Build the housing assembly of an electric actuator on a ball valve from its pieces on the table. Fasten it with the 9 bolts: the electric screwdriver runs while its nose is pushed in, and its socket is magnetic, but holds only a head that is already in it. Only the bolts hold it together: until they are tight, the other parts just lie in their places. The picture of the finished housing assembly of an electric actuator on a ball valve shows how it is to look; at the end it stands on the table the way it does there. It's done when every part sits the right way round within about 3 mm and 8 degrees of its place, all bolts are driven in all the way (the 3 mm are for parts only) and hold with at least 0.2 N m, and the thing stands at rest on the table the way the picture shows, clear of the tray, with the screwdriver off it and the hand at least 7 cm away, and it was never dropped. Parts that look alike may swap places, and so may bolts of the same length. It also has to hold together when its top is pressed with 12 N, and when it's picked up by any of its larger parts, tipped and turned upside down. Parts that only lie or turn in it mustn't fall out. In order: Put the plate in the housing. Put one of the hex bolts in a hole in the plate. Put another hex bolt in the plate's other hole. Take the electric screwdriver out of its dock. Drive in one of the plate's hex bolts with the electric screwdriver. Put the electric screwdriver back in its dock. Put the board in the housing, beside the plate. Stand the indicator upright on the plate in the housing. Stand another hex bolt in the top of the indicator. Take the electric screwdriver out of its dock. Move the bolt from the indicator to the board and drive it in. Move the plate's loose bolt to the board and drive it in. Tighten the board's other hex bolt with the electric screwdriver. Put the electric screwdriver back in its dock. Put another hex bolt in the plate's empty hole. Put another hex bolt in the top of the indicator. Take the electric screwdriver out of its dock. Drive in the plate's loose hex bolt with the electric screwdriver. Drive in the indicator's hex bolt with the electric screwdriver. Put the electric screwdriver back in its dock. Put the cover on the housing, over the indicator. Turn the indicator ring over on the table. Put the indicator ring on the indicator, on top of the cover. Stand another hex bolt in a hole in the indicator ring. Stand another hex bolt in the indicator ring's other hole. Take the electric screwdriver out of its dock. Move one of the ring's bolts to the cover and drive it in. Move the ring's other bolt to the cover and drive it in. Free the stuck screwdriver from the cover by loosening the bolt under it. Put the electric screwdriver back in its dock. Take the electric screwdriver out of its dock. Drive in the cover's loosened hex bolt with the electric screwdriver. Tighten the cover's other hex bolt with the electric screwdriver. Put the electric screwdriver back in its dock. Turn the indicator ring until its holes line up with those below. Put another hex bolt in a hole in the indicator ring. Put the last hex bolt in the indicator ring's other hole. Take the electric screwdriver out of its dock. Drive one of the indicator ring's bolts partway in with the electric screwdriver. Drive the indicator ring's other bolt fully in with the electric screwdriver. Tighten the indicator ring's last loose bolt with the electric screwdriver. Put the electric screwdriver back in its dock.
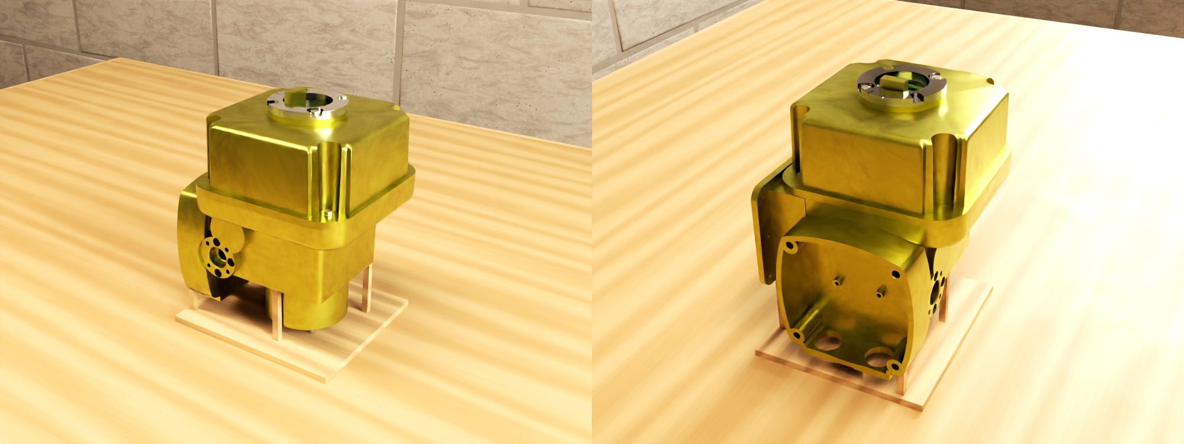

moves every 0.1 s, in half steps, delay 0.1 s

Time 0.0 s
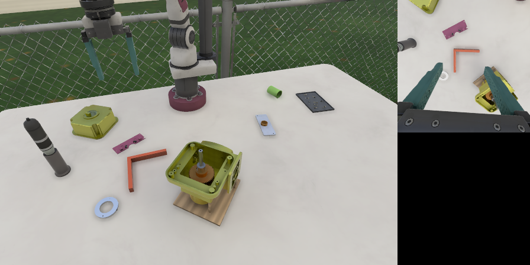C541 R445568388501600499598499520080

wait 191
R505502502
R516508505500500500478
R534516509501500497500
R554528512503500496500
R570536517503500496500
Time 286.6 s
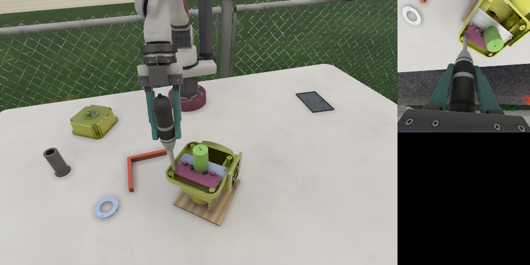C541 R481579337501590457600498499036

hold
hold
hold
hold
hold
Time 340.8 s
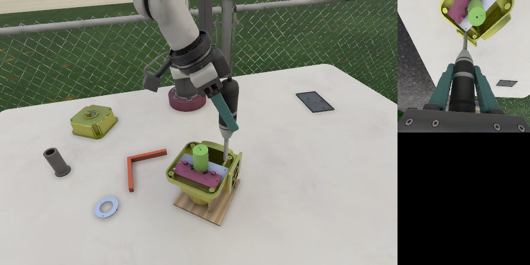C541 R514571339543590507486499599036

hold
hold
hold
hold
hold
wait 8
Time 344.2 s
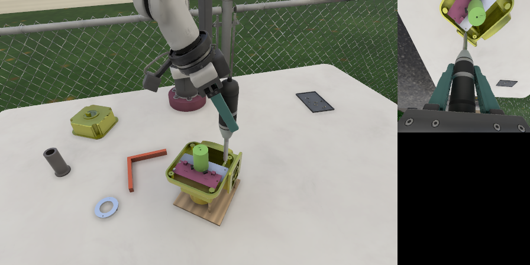C541 R514571339543590507486499599036

hold
hold
hold
hold
hold
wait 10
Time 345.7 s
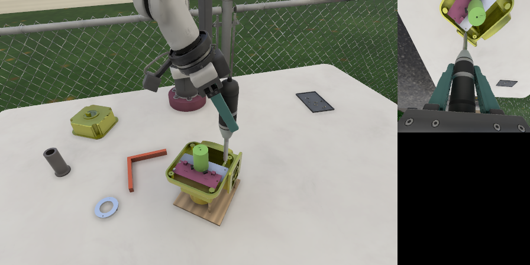C541 R514571339543590507486499599036

R498496496500506500500
R493490492500514500500
R488484482500530500500
R483482468500542500500
R479484461499548498500
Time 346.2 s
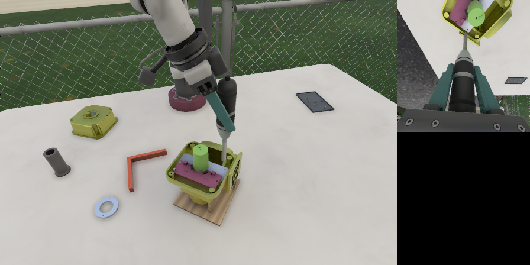C541 R512569335543590499505499600036

R477490462499546498500
R482498471499534498500
R488504482498520501500
R495506491
R498506496500502500500
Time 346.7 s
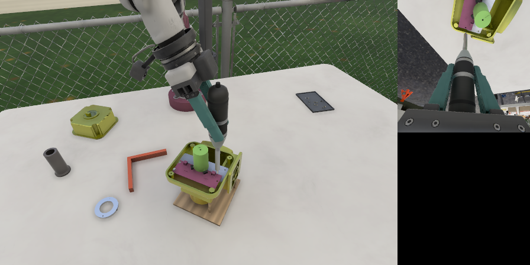C541 R508569329542590487530499595036

hold
hold
hold
hold
hold
hold
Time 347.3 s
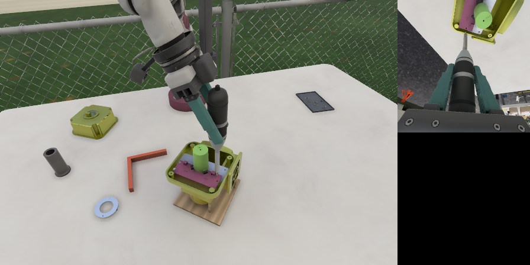C541 R508570329542590488530499595036

hold
hold
hold
hold
hold
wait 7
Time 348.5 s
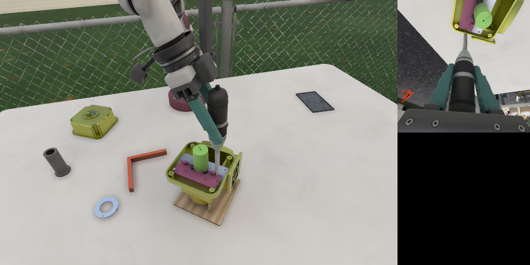C541 R508570329542590488530499595036

R500500500
R501504502
R499510503
R498512501
R498516501
R498516501
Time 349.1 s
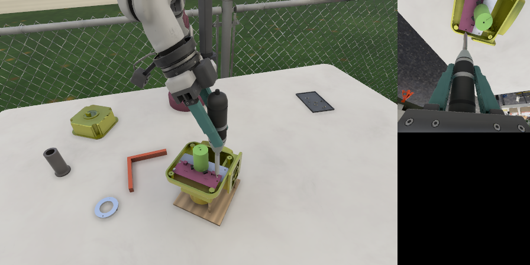C541 R508573329542590488530499595036

R498512501
R500508500
R500504500
R501502502
R500500500
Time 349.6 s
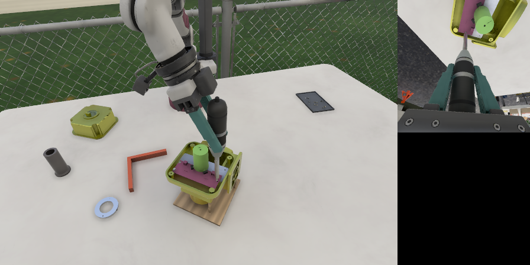C541 R508575329542590488530499595036

R500500500
R502500499
R503498501
R502498504
R498496505
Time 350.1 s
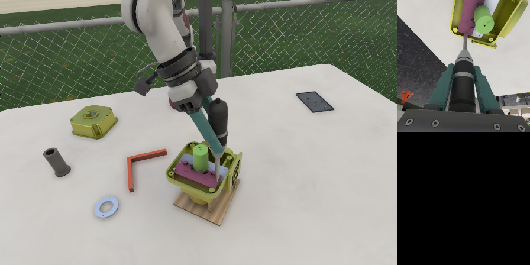C541 R509576329542590487530499595036

R495498503
R495498498
R497498495
R499498494
R503498496
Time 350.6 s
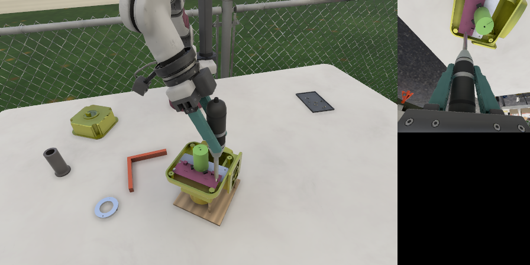C541 R508575329542590488530499595036

hold
R503498501
R502498504
R500500504
R497498504
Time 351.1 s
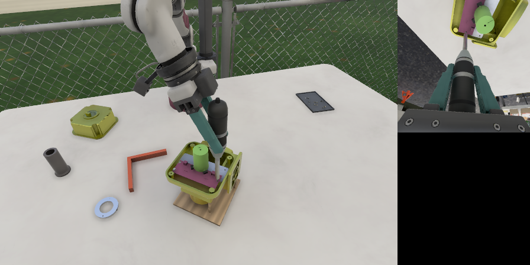C541 R509576329542590488530499595036

R496498500
hold
R499498498
R501498497
R502498499
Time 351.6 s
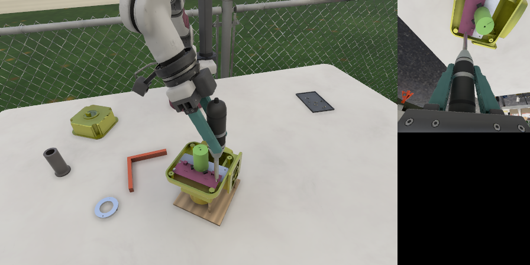C541 R508576329542590488530499595036

R503498501
R501500502
hold
R498502501
hold
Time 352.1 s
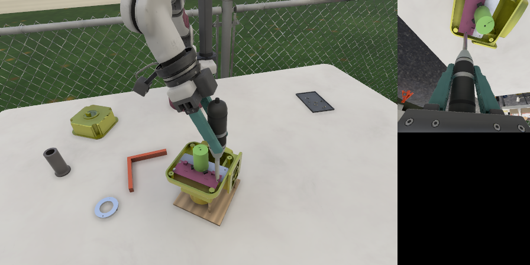C541 R508576329543590487530499595036

hold
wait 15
R500496500
R500494500
R501494502
R502496504
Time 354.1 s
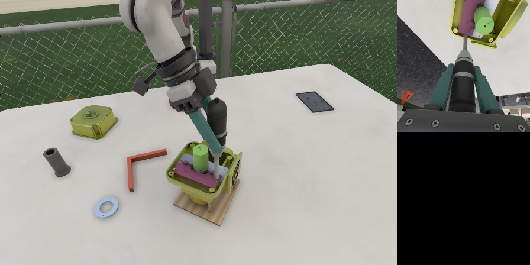C541 R508575329542590488530499595036

R501498502
R499500503
R497500504
R496498502
R498498496
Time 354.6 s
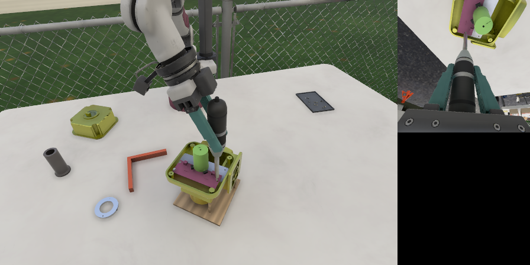C541 R508576330542590487530499595036

R500498496
R504498495
R506498499
R505498502
R502498504
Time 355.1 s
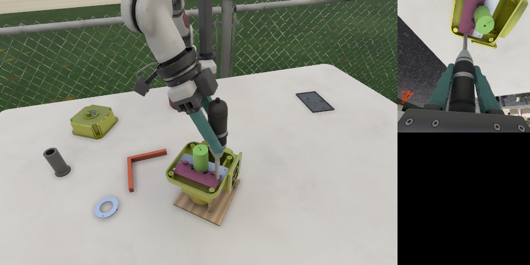C541 R509576329542590488530499595036

R498498505
R495498503
R494498501
R496500497
R498498496
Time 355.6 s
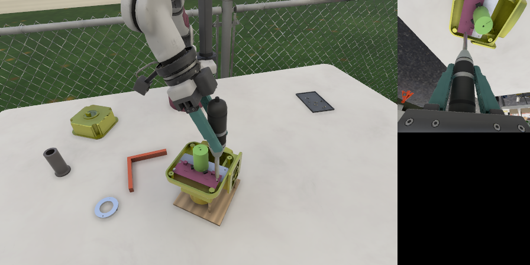C541 R508576329542590487530499595036

R501498497
R502498499
R503496501
R504496503
R502498504
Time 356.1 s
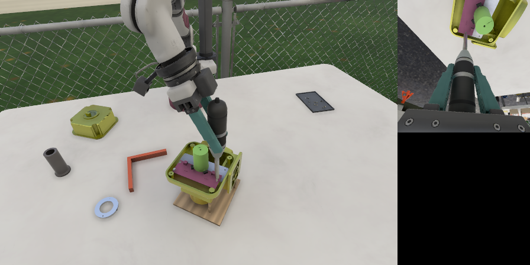C541 R509575329542590488530499595036

hold
R498498501
R497500499
hold
R497502499
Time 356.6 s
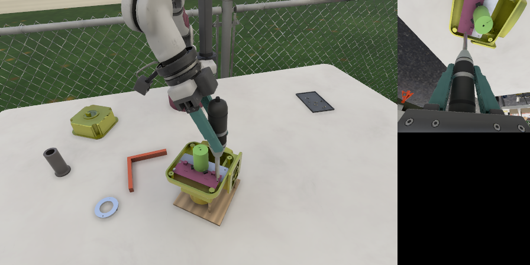C541 R508576329542590488530499595036

hold
R500502500
hold
hold
hold
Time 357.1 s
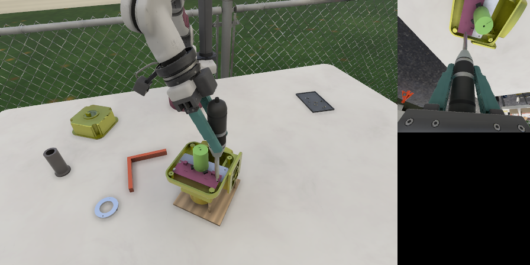C541 R508576329542590487530499595036

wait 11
R500500500
R500496500
R500494500
R502494499
R502498499
R502502499
R502500499
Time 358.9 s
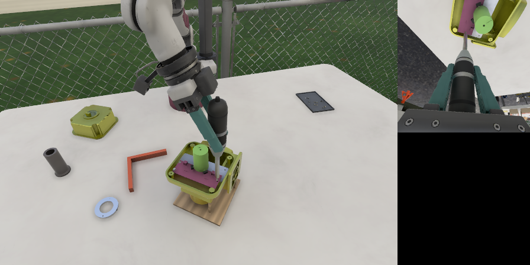C541 R509576329542590488530499595036

R504498498
hold
R502496504
R500496504
R496498505
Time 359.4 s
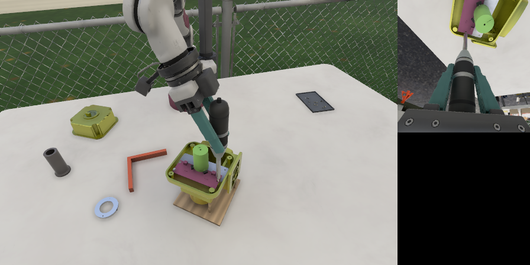C541 R509575329542590487531499595036

R494498501
R495498498
R496498497
R498498496
R502498499
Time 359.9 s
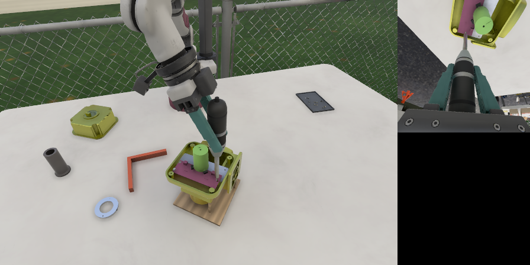C541 R508575329542590488530499595036

R504498500
R505498502
R502498504
R499498503
R496498502
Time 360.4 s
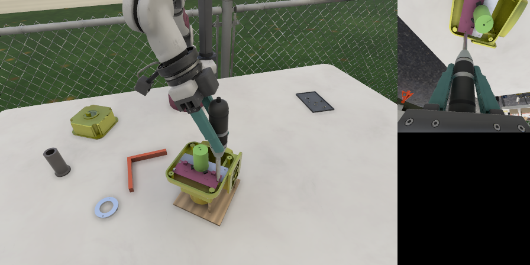C541 R509576329542590487530499595036

R497500499
hold
R499498498
R501498497
hold
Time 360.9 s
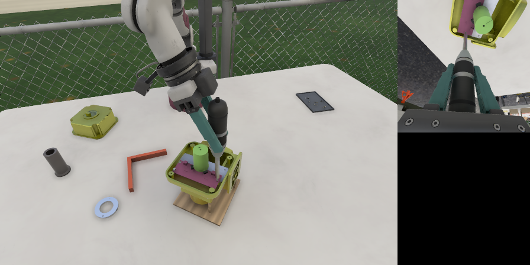C541 R509576329542590488530499595036

hold
R501500502
hold
R500500500
hold
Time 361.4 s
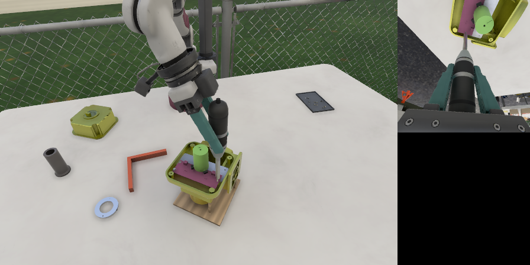C541 R509576329542590487530499595036

hold
hold
hold
hold
hold
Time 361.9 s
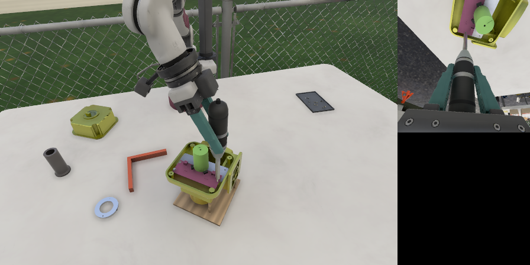C541 R509576329542590488530499595036

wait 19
R498498501
hold
R498498501
hold
hold
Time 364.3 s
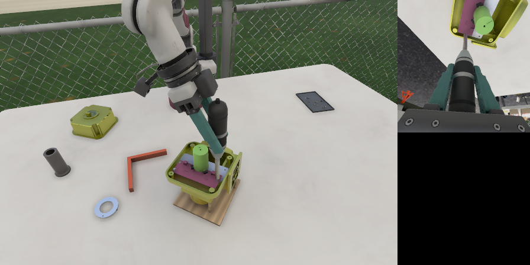C541 R509576329542590487530499595036

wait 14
R500500500
R500502500
hold
R498502501
R498504501
R500504500
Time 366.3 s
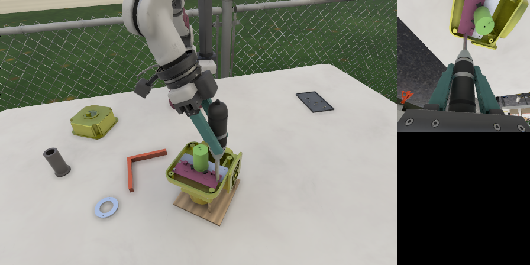C541 R508577329542590487530499595036

R501504502
R501504502
hold
hold
R500506500
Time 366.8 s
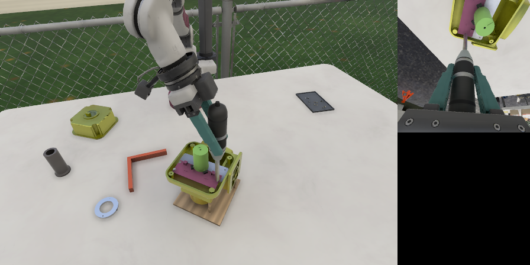C541 R509578329542590487531499595036

hold
hold
R500506500
hold
hold
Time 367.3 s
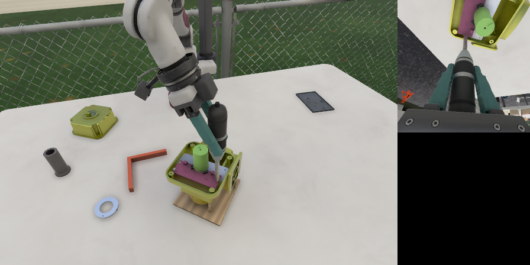C541 R508578329542590487531499595036

R498506501
hold
hold
R500506500
hold
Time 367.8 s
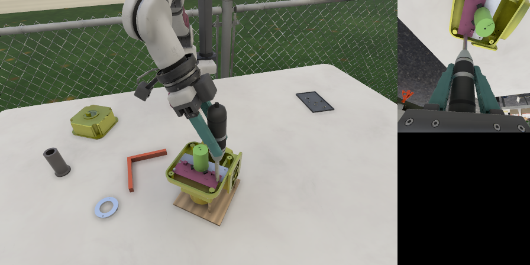C541 R508578329543589487531499595036

R501508502
hold
R500506500
R500506500
hold
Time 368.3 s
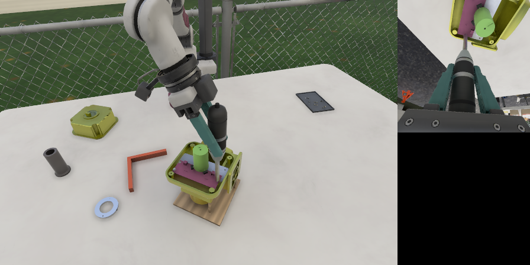C541 R508579329543590487530499595036

hold
R500508500
hold
hold
hold
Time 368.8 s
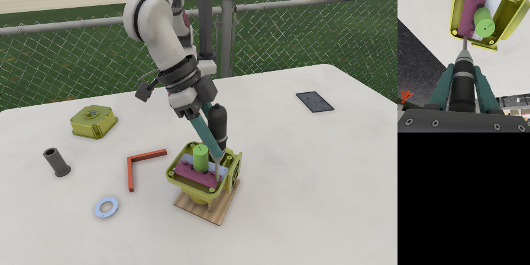C541 R508579329543590487530499595036

R501506502
hold
hold
R500506500
R500508500
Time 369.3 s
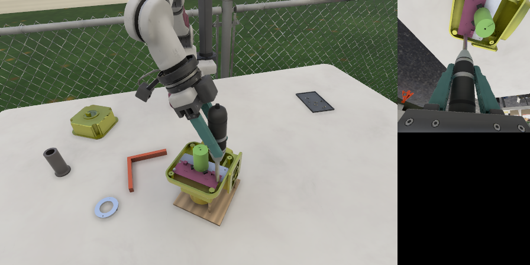C541 R509579329542590487531499595036

hold
hold
hold
R498506501
hold
